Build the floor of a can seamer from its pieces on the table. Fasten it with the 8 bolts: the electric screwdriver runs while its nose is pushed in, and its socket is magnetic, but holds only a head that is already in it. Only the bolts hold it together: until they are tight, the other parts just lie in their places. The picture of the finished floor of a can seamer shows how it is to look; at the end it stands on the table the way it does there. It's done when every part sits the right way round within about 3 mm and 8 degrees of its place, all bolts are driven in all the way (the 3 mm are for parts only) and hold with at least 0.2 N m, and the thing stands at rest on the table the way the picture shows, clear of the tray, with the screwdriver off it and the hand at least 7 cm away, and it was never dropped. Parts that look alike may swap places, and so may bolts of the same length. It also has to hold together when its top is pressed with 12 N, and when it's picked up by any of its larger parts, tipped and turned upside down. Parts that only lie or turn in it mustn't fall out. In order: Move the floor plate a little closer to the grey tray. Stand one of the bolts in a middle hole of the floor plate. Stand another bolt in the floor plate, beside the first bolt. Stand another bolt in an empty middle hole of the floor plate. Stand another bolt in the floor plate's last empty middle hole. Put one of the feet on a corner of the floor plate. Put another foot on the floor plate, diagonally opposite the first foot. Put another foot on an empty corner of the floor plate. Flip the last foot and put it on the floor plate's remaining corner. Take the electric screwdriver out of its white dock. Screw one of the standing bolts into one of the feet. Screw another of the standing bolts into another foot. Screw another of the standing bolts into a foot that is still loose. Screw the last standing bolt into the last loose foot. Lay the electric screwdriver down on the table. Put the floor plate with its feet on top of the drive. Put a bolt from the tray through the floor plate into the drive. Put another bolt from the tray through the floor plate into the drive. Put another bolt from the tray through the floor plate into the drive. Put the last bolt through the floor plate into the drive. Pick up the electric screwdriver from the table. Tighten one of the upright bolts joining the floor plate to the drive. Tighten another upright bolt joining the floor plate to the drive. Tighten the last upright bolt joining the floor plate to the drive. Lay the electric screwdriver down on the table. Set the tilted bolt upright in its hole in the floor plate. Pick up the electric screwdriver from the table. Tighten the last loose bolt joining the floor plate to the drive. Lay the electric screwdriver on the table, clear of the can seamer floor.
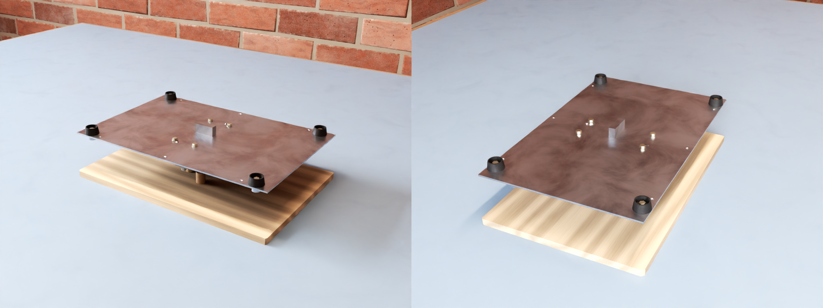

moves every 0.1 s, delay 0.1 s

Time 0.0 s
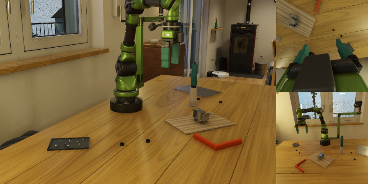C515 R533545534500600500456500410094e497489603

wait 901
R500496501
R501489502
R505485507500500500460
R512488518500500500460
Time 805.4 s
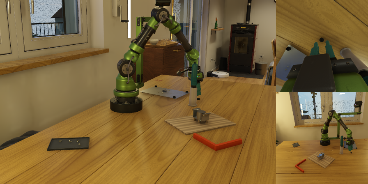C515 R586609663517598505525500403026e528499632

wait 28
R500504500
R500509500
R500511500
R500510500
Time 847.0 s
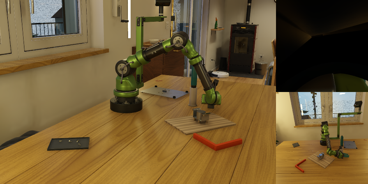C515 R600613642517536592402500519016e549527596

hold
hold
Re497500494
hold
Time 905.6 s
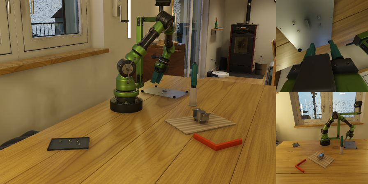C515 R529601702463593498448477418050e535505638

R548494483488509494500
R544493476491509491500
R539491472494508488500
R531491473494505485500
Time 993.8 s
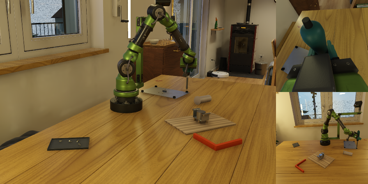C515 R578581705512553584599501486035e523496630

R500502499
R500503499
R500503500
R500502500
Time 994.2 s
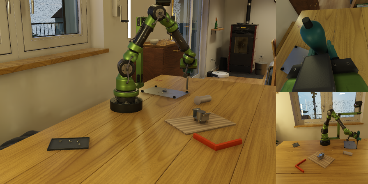C515 R578582705512552584599501486035e524496630

R500502500
R500502500
R500502500
R500502500
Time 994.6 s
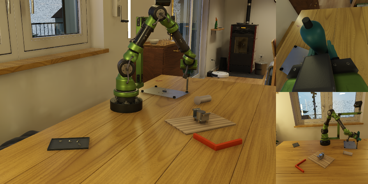C515 R578584705512552584599501486035e525497630

R500502500
hold
R500501500
R500501500
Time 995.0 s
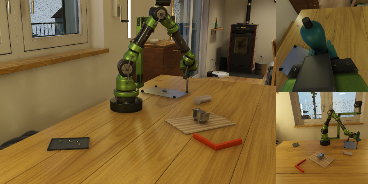C515 R578585705512553584599501486035e526497630

R500501500
R499501500
R499501499
hold
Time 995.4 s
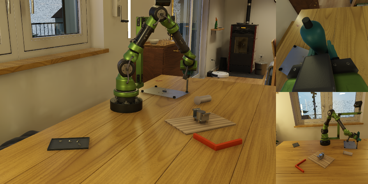C515 R578585705512552584599500486035e526497630

R501501499
hold
hold
hold
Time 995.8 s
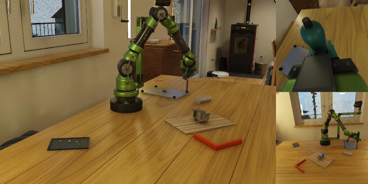C515 R578585704511552584599501486035e526497630

R500500501
hold
R500500500
hold
hold
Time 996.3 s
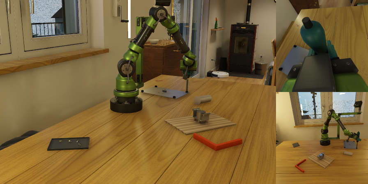C515 R578585705511553584599501486035e526497630

hold
Re505502489
hold
hold
hold
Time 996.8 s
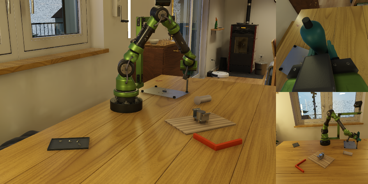C515 R578585705512553584599501486035e527498627

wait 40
R500501500
R500503500
R500504500
R500504500
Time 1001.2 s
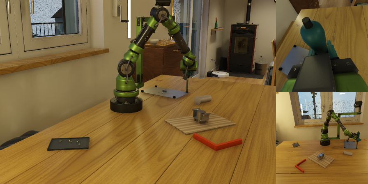C515 R578585705511553584599501486035e527498627

hold
R500503500
hold
R500504500
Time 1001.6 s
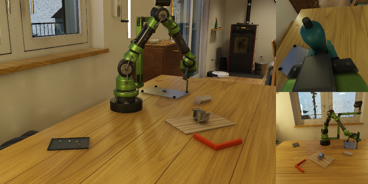C515 R578586705511553584599501486035e528498627

hold
hold
hold
hold
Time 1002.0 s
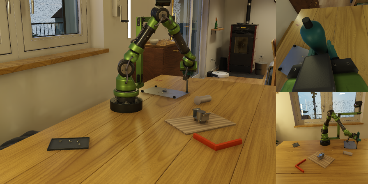C515 R578586705511553584599501486035e528498627

hold
hold
hold
R500504500
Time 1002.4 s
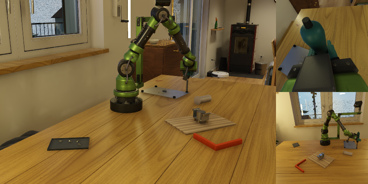C515 R578586705511553584599501486035e528498627

hold
hold
hold
hold
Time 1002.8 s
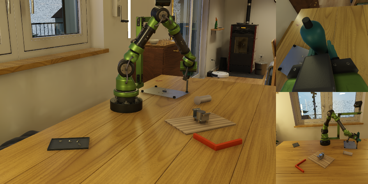C515 R578586705511553584599501486035e528498627

hold
hold
hold
R500504500
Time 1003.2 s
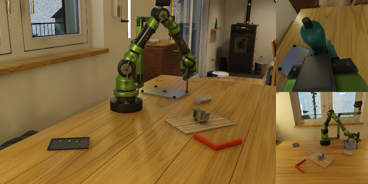C515 R578586705511553584599501486035e528498627

hold
hold
hold
hold
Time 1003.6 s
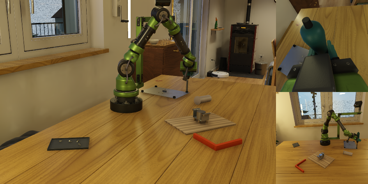C515 R578587705511553584599501486035e528498627

hold
hold
hold
R500504500
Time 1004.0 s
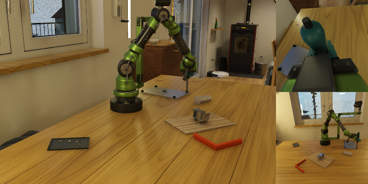C515 R578587705511553584599501486035e528498627

hold
hold
hold
hold
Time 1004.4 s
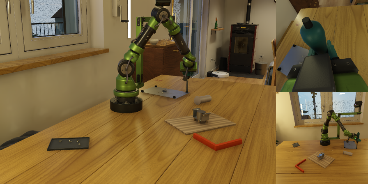C515 R578587705511553584599501486035e528498628

R501503499
hold
hold
hold
R500501500
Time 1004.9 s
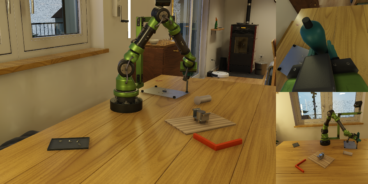C515 R578587705511552584599501486035e528498627

R500500500
R501499500
R501499500
hold
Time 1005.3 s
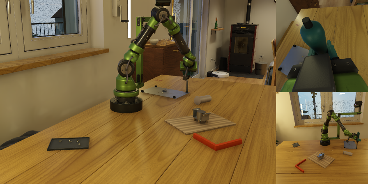C515 R578586705511553584599501486035e528498627

hold
hold
hold
Re506504485
hold
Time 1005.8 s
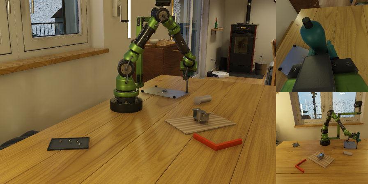C515 R578586705511553584599501486035e528498627

hold
hold
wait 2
R499500500500497500500
R499500500500496500500
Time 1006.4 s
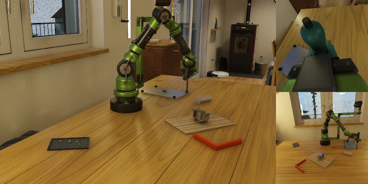C515 R578586705511553584599501486035e529499624

hold
R500499500500499499500
R500498500
R500496500
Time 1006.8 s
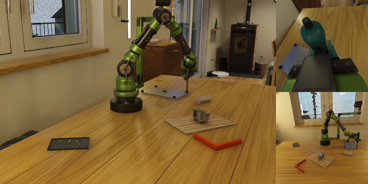C515 R578586705508552585599501490035e530499624

R500494501
R500494501
R500497500
hold
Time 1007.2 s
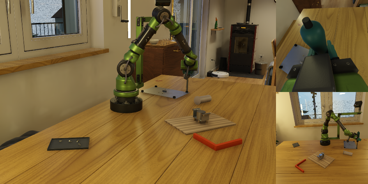C515 R578584705508552585599501490035e529499624

hold
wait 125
R497495501
R494490502
R488486504500499500500
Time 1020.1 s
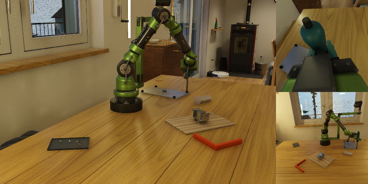C515 R577584705508552585599501490035e528498624

R481484507500497500500
R473484510500495500500
R467485511500495500500
R464491512500495500500
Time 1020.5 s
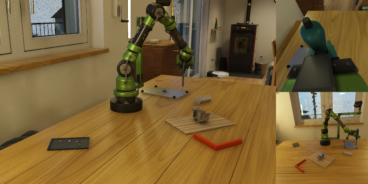C515 R569577708505552585600500494035e521494625

R463498513500494500500
R465504512500495500500
R469508511499496501500
R475511508500496501500
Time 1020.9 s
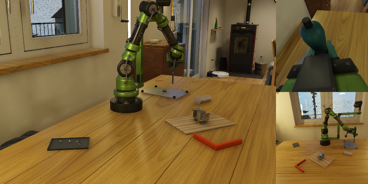C515 R553576713499552585600500501035e514491626

R481512506500496500500
R487511504
R491510502
R495506501
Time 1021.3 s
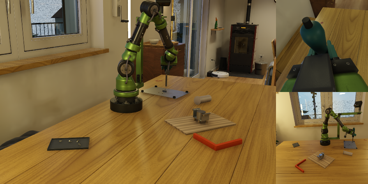C515 R544581716494553585600501506035e515492628

hold
hold
hold
hold
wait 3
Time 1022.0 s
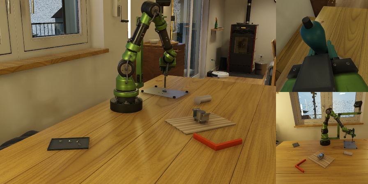C515 R543582716494553585600501506035e516492628

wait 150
R500501500
R501503500
R501505499
R501504499
R500503500
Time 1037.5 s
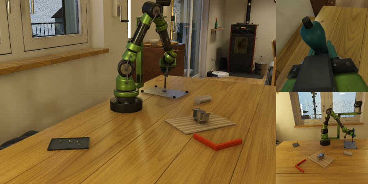C515 R543584716494553585600501506035e518493628

R500503500
R500502500
hold
hold
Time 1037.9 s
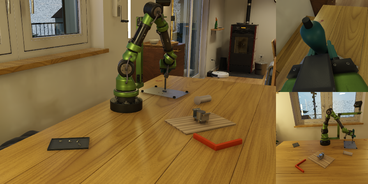C515 R544585716494553585600501506035e519494629

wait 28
R500500500
R500501500
hold
R500501500
R500501500
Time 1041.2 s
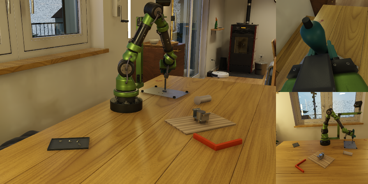C515 R544586716494553585600501506035e520494629

R500502499
R500502500
R500503500
hold
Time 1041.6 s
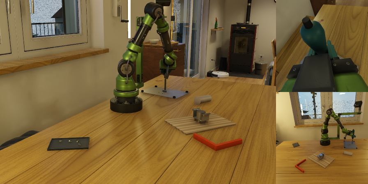C515 R544586716494553585600501506035e520494629

hold
hold
R500500500
R500499500
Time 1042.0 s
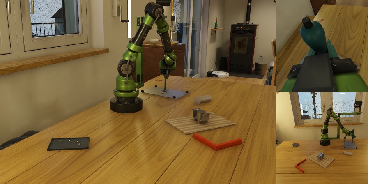C515 R544586716494553585600501506035e521494629

hold
hold
hold
hold
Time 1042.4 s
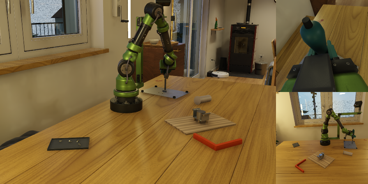C515 R544586716494553585600501506035e520494629

Re507503492
hold
R500500499
hold
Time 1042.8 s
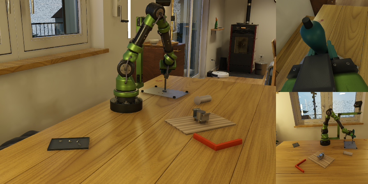C515 R544586716494553585600501506035e522495627

R500500500
hold
hold
hold
hold
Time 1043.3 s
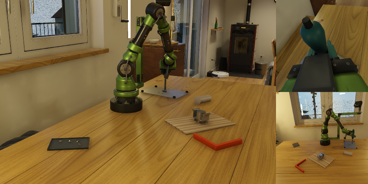C515 R544586716494553585600501506035e522495627

hold
hold
hold
hold
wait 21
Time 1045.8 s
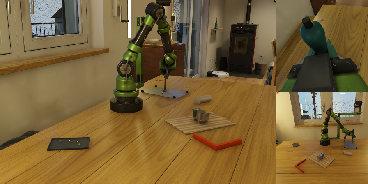C515 R544586716494553585600501506035e522495627

hold
hold
hold
hold
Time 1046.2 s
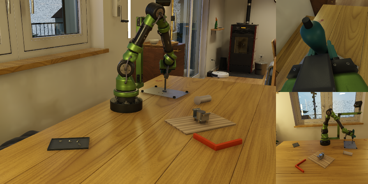C515 R543586716494553585600501506035e522495627

hold
hold
hold
hold
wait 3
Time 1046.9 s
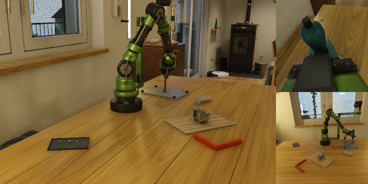C515 R543586716494553585600501506035e522495627

hold
hold
hold
hold
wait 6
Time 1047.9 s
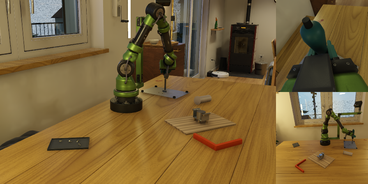C515 R544586716494553585600501506035e522495627

hold
hold
hold
hold
hold
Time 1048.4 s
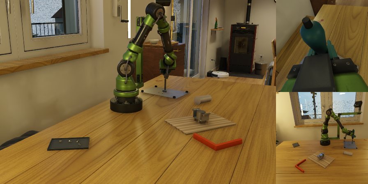C515 R543586716494553585600501506035e522495627

hold
hold
hold
hold
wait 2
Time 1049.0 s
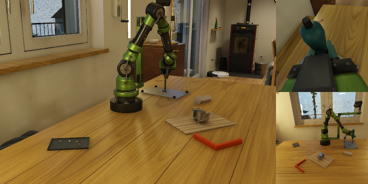C515 R543586716494553585600501506035e522495627

hold
hold
hold
hold
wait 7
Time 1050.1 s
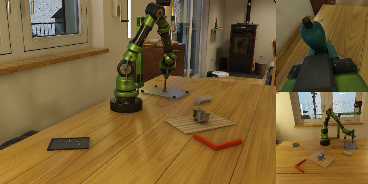C515 R543586716494553585600501506035e522495627

hold
hold
hold
hold
hold
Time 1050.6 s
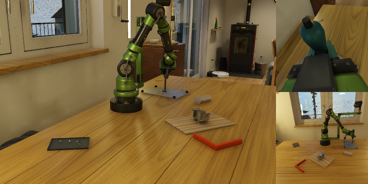C515 R543586716494553585600501506035e522495627

hold
hold
hold
hold
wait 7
